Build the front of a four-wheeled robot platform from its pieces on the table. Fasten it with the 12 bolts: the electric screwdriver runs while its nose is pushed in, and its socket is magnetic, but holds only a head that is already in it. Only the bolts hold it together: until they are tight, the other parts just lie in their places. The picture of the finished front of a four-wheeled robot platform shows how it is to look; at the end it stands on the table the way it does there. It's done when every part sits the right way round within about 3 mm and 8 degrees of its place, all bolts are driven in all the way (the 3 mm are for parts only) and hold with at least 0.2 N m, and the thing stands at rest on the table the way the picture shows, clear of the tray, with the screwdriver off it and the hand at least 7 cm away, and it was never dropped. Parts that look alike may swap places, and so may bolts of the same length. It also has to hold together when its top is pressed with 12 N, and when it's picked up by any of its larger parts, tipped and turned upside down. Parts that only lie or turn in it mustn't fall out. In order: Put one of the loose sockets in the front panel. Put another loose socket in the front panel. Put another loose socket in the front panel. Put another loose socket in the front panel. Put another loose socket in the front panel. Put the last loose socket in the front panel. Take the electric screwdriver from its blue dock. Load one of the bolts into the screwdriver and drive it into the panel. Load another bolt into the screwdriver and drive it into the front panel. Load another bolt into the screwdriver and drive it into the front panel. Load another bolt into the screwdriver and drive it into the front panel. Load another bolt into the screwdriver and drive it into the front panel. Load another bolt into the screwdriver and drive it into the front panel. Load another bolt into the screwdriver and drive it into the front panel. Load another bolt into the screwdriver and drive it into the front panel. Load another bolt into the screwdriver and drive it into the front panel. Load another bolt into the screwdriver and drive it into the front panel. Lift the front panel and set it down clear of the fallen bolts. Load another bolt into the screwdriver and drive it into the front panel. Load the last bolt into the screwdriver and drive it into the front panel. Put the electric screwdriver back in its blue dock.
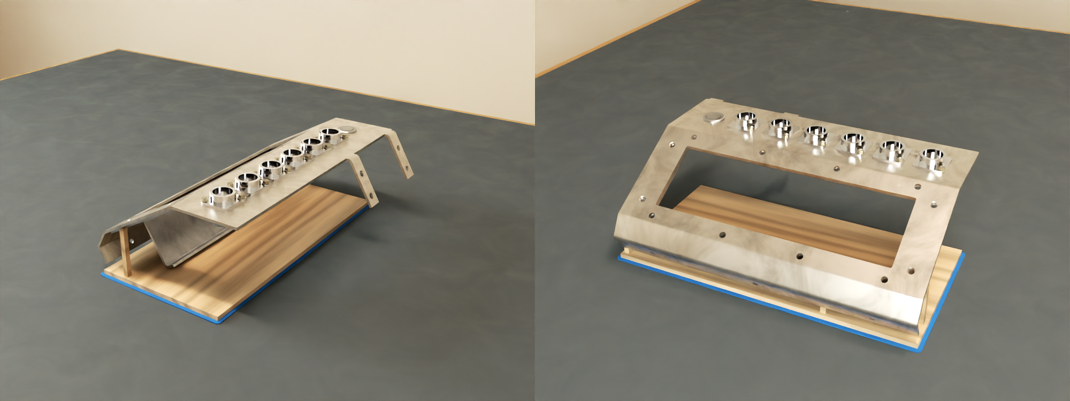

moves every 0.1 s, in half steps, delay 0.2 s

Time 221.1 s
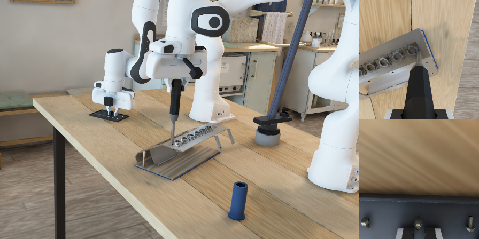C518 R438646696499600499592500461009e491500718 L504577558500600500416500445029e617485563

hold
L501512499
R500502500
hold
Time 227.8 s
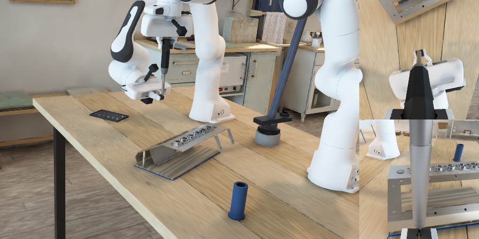C518 R493604634572521434433499426002e501493716 L493557634499600501415500448029e593497566

L500500500501574501500e488510481
L500500500500578500500
L499500501500580500500
L500500500501578501500
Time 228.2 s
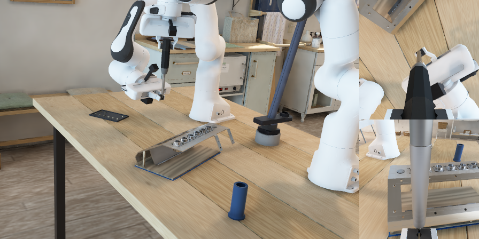C518 R493604634572521434433499426002e501493716 L493557634499600501401500487029e591498564

L500500500501572501500
L500502500501536501500
L499504501500496500500
L499504501500484500500
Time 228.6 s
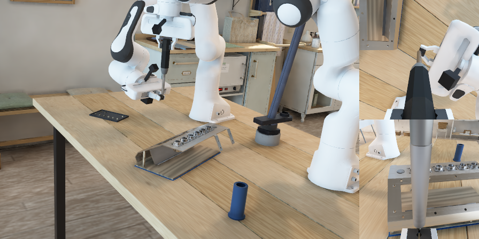C518 R493604634572521434433499426002e501493716 L493557634500600501410499544029e589500561

hold
L500502500
hold
hold
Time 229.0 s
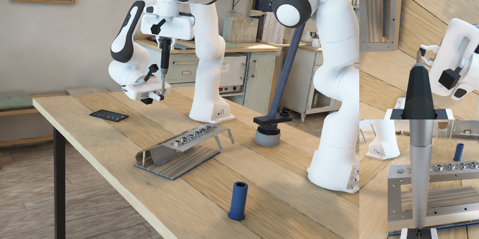C518 R493604634572521434433499426002e501493716 L493557634500600501409500542029e589501561

hold
L500502500501484501500
L500500500501460501500
L499500501501440501500
L499500501500428500500e507494510
